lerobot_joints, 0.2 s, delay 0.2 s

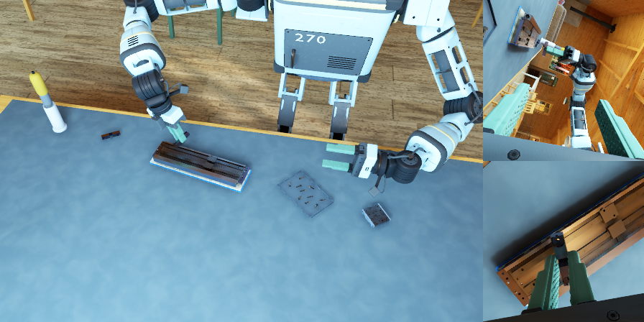R joints 87 80 -79 106 -82 69 -131, 413 -403 89, -1 31 -95, 46 85 27, 12. L joints 51 38 -46 97 -45 50 10, 449 49 141, 0 -100 0, 17 0 99, 76. Torso joints 425. Base. Camera 1236 -31 1013, -63 -14 -76, -20 98 -1
{"right_j1.pos": 87.3, "right_j2.pos": 80.2, "right_j3.pos": -78.7, "right_j4.pos": 106.5, "right_j5.pos": -81.7, "right_j6.pos": 69.3, "right_j7.pos": -130.8, "right_grip.pos": 11, "left_j1.pos": 51.3, "left_j2.pos": 37.9, "left_j3.pos": -46.4, "left_j4.pos": 97.2, "left_j5.pos": -45.0, "left_j6.pos": 49.7, "left_j7.pos": 9.7, "left_grip.pos": 69, "t1.pos": 425.3, "forward.pos": 0.0, "left.pos": 0.0, "turn_left.pos": 0.0}

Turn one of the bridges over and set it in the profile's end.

{"right_j1.pos": 86.5, "right_j2.pos": 81.6, "right_j3.pos": -79.2, "right_j4.pos": 105.7, "right_j5.pos": -96.6, "right_j6.pos": 73.8, "right_j7.pos": -143.9, "right_grip.pos": 0, "left_j1.pos": 51.3, "left_j2.pos": 37.9, "left_j3.pos": -46.4, "left_j4.pos": 97.2, "left_j5.pos": -45.0, "left_j6.pos": 49.7, "left_j7.pos": 9.7, "left_grip.pos": 69, "t1.pos": 425.3, "forward.pos": 0.0, "left.pos": -0.1, "turn_left.pos": 0.0}
